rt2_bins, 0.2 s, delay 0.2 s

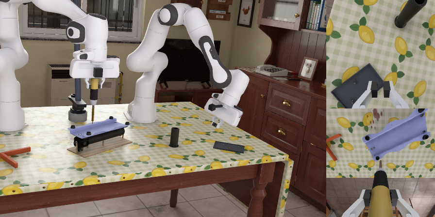R 499 -73 312, 0 0 -100, 0 100 0, 31. L 517 542 111, -2 -42 -91, -96 -24 13, 10. Camera 2086 -572 699, -85 45 -27, 44 89 9

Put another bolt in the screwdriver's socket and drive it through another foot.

0 128 127 124 128 128 128 255 141 159 115 157 128 134 223
